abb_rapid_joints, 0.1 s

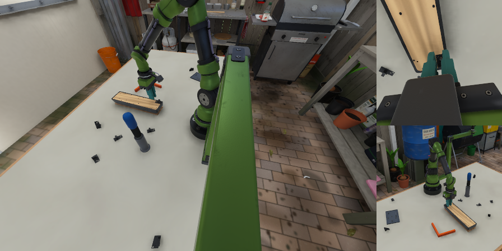R joints 34 17 22 121 -23 53 -15, 326 -89 82, -3 0 -100, -10 -99 0, 13. Camera -3 427 540, 14 -60 -78, -97 -23 0
MoveAbsJ [34.4,17.0,21.8,120.9,-23.2,52.9,-14.7], vmax, fine, tool0;
g_MoveTo 12.5;

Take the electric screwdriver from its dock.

MoveAbsJ [33.9,17.2,21.8,118.9,-24.1,56.5,-15.7], vmax, fine, tool0;
